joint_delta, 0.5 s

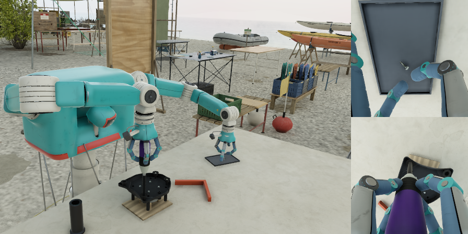R joints 103 42 -83 97 -75 83 112, 446 -85 234, 2 0 -100, -80 60 -1, 28, tips 0 -22 120, 20 0 119, 0 19 119, -21 0 119. L joints 28 75 -34 87 -102 81 -150, 424 531 26, -1 0 -100, -96 -30 1, 11, tips 0 12 111, 93 0 111, 0 -12 111, -96 0 109. Torso joints 404. Base. Camera 1049 -732 675, -57 76 -32, 79 61 5

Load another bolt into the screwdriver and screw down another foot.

R496499497502497497500485t500524485i466496475m498470478r535496473 L501499500499500501500499t500500500i503500497m500500500r500500500 B500500500
